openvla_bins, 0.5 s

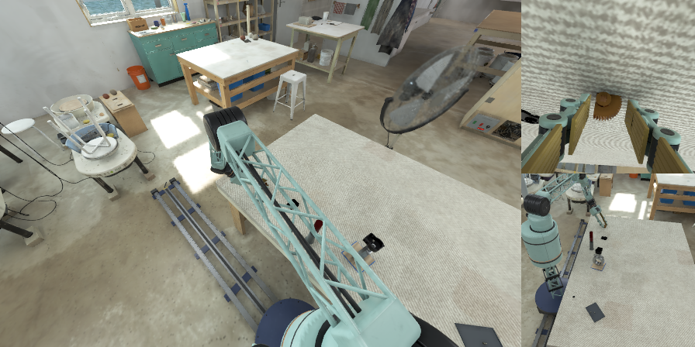R 22 67 1224, 76 34 55, -12 -76 64, 50. Base. Head 12 50. Camera 1014, 0 -64 -77

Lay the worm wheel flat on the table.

129 129 130 128 128 128 72 128 128 128 128 128
